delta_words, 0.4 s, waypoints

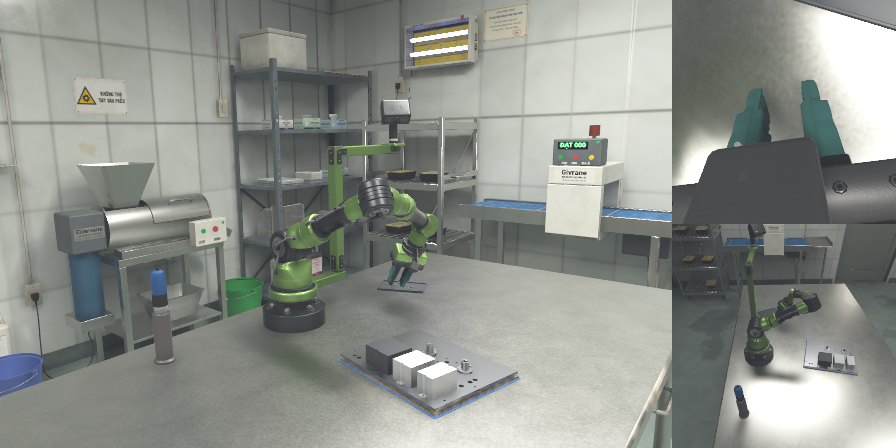R 174 437 1461, -31 86 42, 95 24 21, 28. Camera 1259, 0 18 98, 100 2 0

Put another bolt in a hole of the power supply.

R left 5 down 5 away 93 tipaway 13 ccw 10 tipright 7 close 17
